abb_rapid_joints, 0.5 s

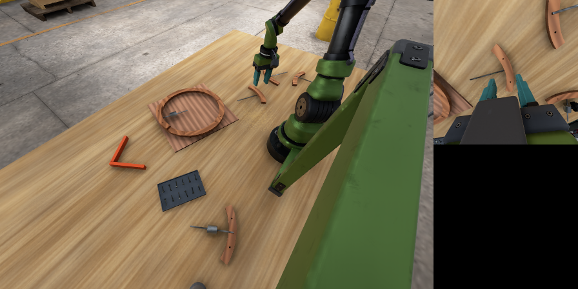R joints 54 16 17 122 -21 51 -10, 259 -210 80, -2 0 -100, -58 -82 1, 44. Camera 23 444 534, 34 -44 -83, -79 -61 0
MoveAbsJ [54.1,15.8,17.2,122.4,-20.9,50.9,-10.0], vmax, fine, tool0;
g_MoveTo 43.9;

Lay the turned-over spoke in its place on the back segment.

MoveAbsJ [53.7,17.3,14.9,121.9,-20.3,50.6,-17.7], vmax, fine, tool0;
